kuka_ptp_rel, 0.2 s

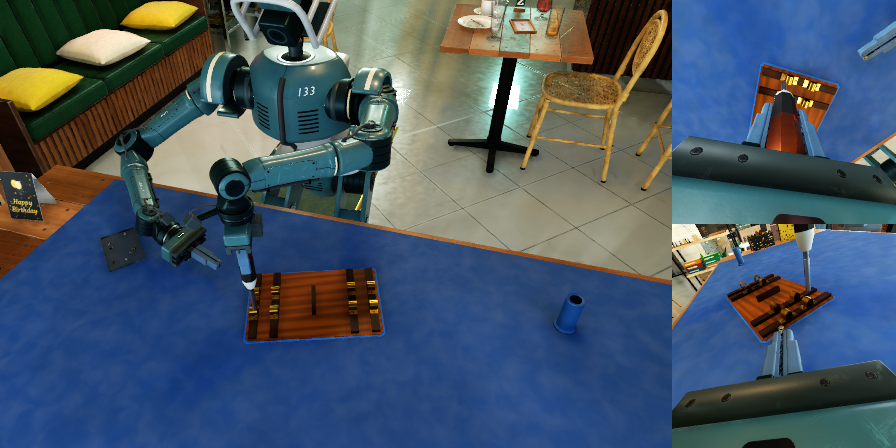R joints 49 47 -68 94 -45 37 -81, 486 -57 822, 16 94 -29, 99 -17 1, 2. L joints 101 15 -92 61 -82 95 -20, 572 89 949, 0 0 -100, -92 -40 0, 30. Torso joints 294. Base. Camera 1201 518 1663, -72 -26 -64, -32 95 -3

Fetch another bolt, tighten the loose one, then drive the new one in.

R: GRIP(0.1)
L: PTP_REL {A1 0.75, A2 0.16, A3 -0.08, A4 2.29, A5 0.80, A6 0.08, A7 18.04}
L: GRIP(0.0)
